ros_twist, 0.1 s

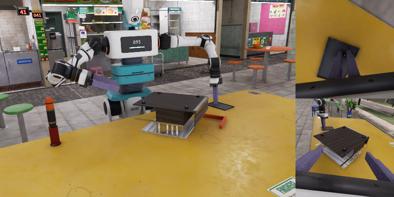R 486 -248 239, 20 91 -35, 98 -21 0, 128. L 372 445 16, 5 5 -100, -68 74 0, 13. Base. Camera 1559 -531 500, -88 37 -29, 40 92 -4

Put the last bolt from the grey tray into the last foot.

right_twist: {linear: {x: 0.000, y: 0.000, z: 0.000}, angular: {x: 0.00, y: 0.00, z: 0.00}}
right_gripper: {position: 0.128}
left_twist: {linear: {x: -0.008, y: -0.014, z: 0.010}, angular: {x: 0.00, y: 0.01, z: 0.34}}
left_gripper: {position: 0.012}
cmd_vel: {linear: {x: 0.000, y: 0.000}, angular: {z: 0.00}}
